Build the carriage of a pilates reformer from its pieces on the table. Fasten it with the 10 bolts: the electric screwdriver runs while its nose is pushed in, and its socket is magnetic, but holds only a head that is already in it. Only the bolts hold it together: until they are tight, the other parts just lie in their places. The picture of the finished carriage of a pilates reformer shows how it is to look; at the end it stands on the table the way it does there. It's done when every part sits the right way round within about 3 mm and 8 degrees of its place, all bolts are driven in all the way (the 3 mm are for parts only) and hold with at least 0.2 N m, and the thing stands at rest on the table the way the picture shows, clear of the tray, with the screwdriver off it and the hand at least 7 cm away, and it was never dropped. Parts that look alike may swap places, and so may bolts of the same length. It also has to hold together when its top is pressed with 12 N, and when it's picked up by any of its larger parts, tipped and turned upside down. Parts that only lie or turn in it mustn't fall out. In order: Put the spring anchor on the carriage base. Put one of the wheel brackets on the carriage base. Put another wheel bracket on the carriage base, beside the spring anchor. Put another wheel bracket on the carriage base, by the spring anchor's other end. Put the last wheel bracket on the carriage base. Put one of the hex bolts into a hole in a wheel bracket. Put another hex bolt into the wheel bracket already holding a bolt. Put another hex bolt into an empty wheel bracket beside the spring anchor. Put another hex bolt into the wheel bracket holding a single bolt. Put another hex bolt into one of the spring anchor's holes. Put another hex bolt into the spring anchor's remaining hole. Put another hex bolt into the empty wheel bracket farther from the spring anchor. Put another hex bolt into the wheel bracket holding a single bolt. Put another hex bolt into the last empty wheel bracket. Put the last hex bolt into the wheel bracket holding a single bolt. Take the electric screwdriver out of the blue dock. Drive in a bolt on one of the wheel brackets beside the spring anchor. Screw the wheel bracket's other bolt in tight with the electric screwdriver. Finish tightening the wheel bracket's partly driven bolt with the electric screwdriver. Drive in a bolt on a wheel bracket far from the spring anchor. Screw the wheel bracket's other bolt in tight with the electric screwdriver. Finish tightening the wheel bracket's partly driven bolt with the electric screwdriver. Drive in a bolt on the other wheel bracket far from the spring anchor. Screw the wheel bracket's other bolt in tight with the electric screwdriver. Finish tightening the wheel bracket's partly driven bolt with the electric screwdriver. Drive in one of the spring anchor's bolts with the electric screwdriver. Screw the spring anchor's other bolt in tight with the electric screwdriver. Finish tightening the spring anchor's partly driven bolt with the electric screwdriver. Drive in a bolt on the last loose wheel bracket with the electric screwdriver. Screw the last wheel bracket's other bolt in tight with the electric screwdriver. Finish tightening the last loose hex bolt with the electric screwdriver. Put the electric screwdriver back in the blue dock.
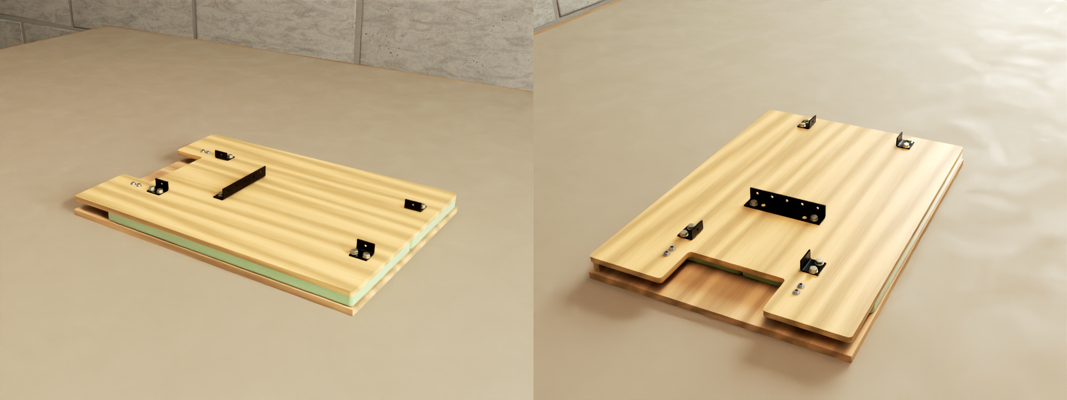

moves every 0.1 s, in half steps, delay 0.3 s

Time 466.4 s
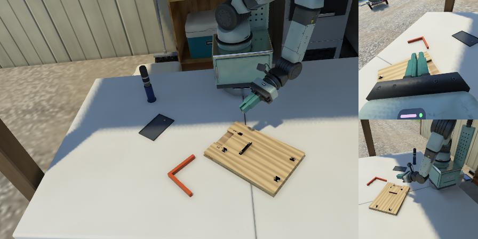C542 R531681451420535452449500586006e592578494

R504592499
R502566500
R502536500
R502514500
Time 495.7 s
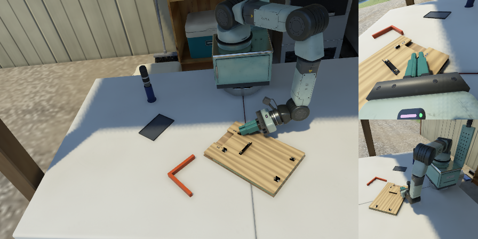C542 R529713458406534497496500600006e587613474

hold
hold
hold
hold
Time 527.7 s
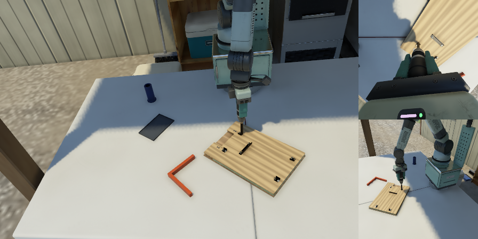C542 R531687458500600501507501400036e543556493

hold
hold
hold
hold
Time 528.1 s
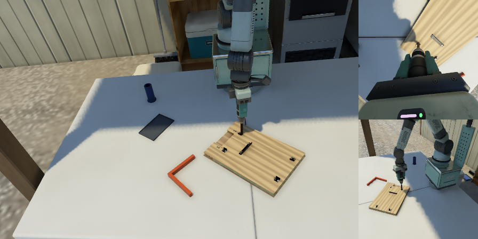C542 R531687458500600501507501400036e543556493

hold
hold
hold
hold
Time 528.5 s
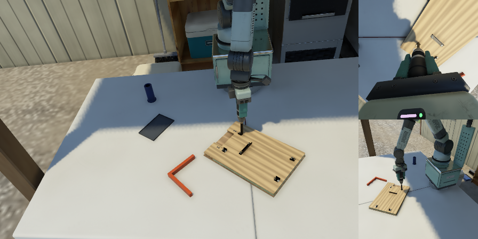C542 R531687458500600501507501400036e543556493

R500500500498498500500
R502490500498492500500
R502484502498488500500
hold
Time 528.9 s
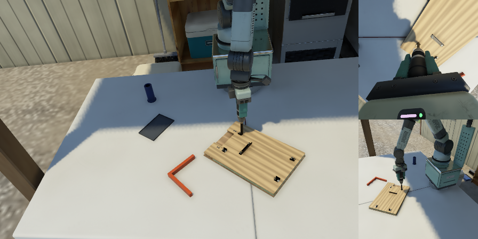C542 R531687458500600501507501400036e543556493

R500494500
hold
hold
hold
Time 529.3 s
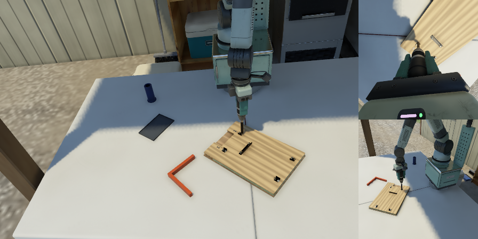C542 R531685458500600500513500401036e543554495

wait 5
R500492500
R498488500
R491490505
R484498510
R486504510
R495506503
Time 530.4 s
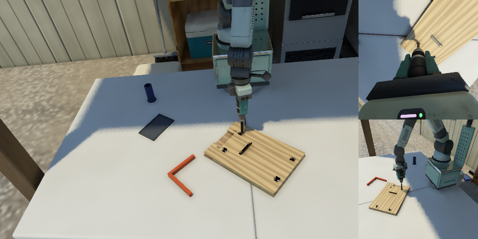C542 R531684458500600500513500401036e543553496

R500506500502500500500
R502506500
R502504502
R500504502
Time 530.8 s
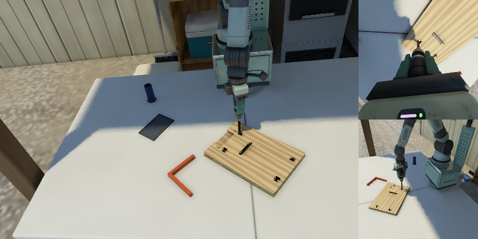C542 R529684460500600500513500401036e541553496

R500508500
R502510500
R502508500
R502508500
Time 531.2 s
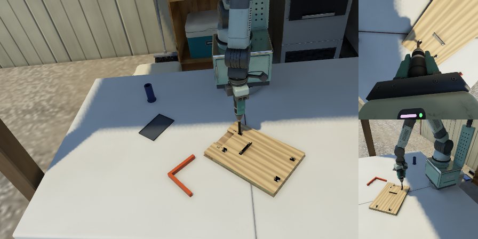C542 R529685460500600500513500401036e541554495

R500510500
hold
R500506500
R500508500
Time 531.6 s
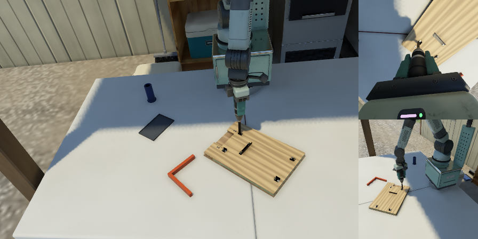C542 R529686460500600501513501401036e541555494

hold
hold
hold
hold
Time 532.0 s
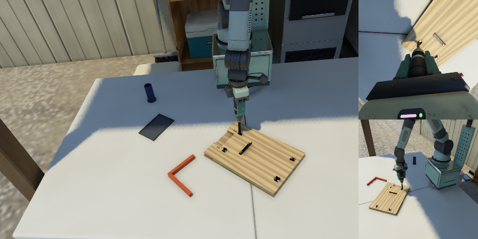C542 R529687460500600501513501401036e541555494

hold
hold
hold
hold
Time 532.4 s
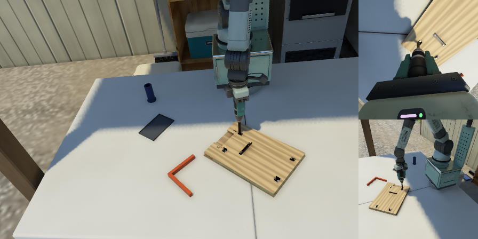C542 R529687460500600501513501401036e541555494

hold
hold
hold
hold
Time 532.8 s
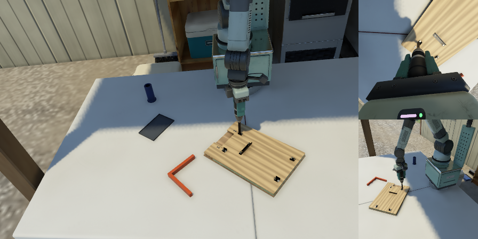C542 R529687460500600501513501401036e541555494

hold
hold
hold
hold
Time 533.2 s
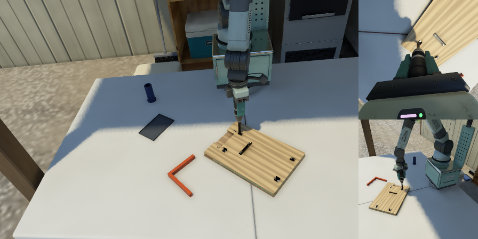C542 R529687460500600500513500401036e541555494

hold
hold
hold
hold
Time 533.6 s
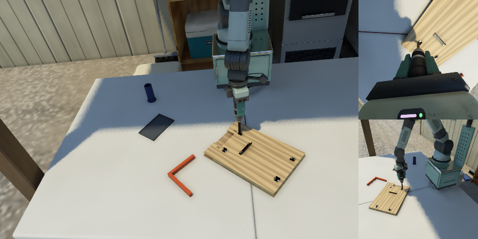C542 R529687460500600501513500401036e541555494

hold
hold
R500500500500496500500
R500488500500490500500
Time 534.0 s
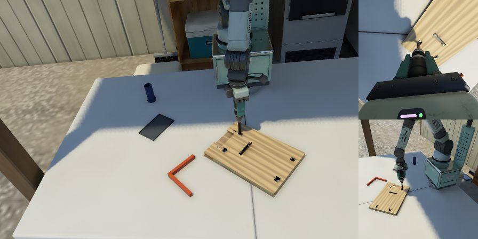C542 R529687460500600500513500401036e541555494

R500484500498488500500
hold
hold
hold
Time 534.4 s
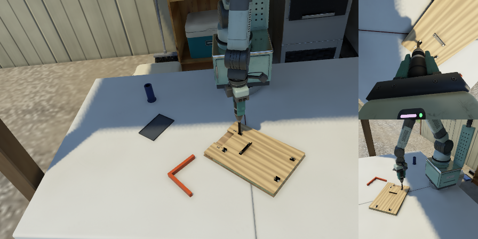C542 R529686460500600501517500401036e541554495

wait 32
R500496500
R502490500
R504482499
R512476490
R522474477502502500500
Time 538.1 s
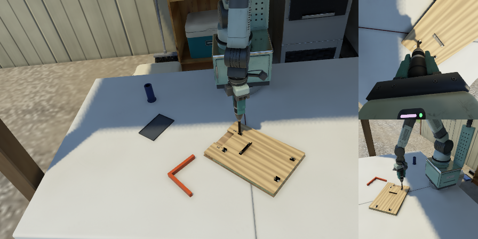C542 R529685460500600500519500402036e540554496

R538478461502504500500
R553482448500504500500
R558490440498506500500
R561496437498506500500
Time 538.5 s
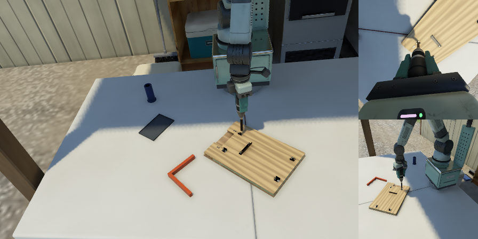C542 R532680457500600500519500402036e543552498

R563500433500506500500
R559500436500506500500
R559500436498506500500
R559500436498506500500
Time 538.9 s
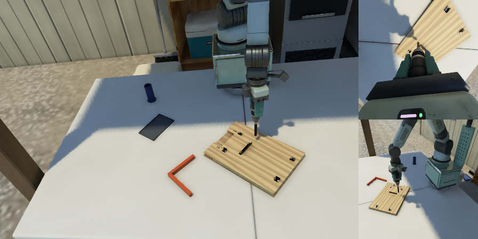C542 R544678445500600500515500401036e551556495

R561504435500506500500
R558506440500506500500
R543512458
R524514475
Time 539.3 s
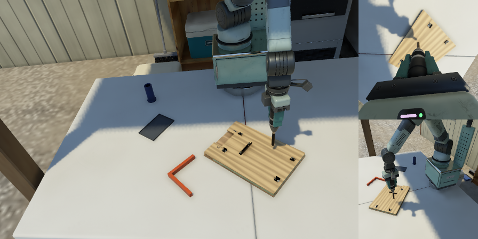C542 R557679430500600500510500401036e560563489

R510510489
hold
hold
hold
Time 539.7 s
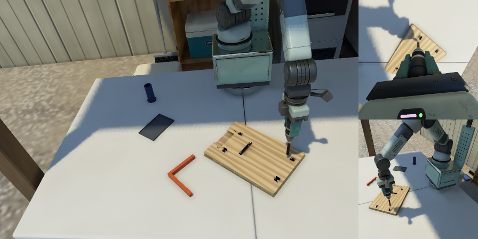C542 R567682420500600500507500400036e565571483

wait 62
R510504502
R520510501
R518512501
R506508501
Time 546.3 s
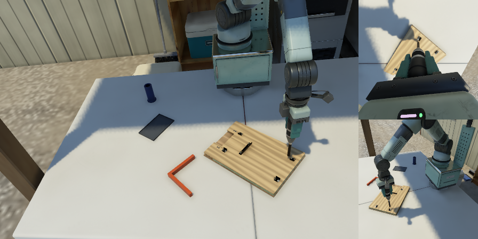C542 R567682420500600500507500400036e566571483

R500504500
R500502500
R501502496
R503502492
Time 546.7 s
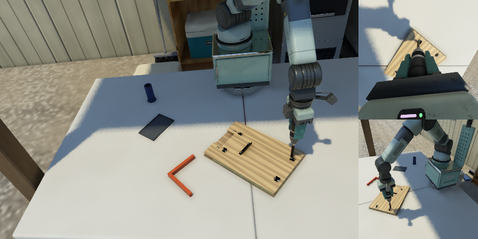C542 R570685421500600500508500400036e567573482

R505500495
R506500501
R505498505
hold
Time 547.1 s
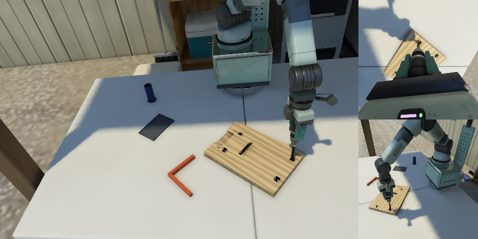C542 R570685420500600500507500400036e567574482

R500500500
R496502497
R494502499
R493502503
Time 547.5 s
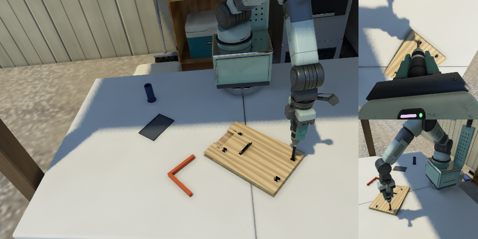C542 R571685420500600500507500400036e568573482

hold
R498500502
R500500502
R497500504
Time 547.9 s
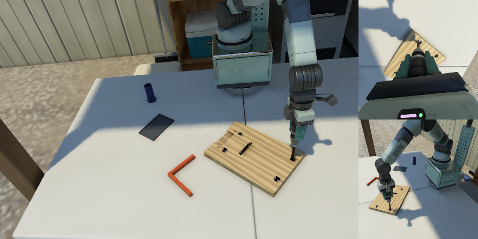C542 R570685420501600499508499400036e567573482

R495498505
R495498505
R500498500
R503498496
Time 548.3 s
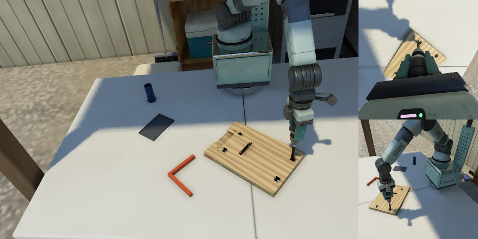C542 R570685420501600499508499400036e567573482

R505498497
hold
hold
hold
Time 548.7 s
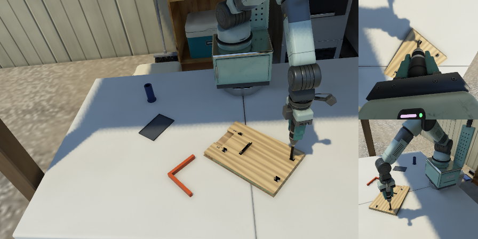C542 R570685421500600500508500400036e567573482

hold
hold
hold
hold
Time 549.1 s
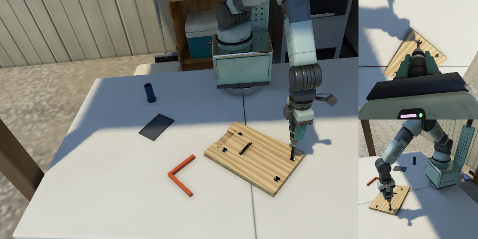C542 R570685420500600500508500400036e567573482

hold
hold
hold
hold
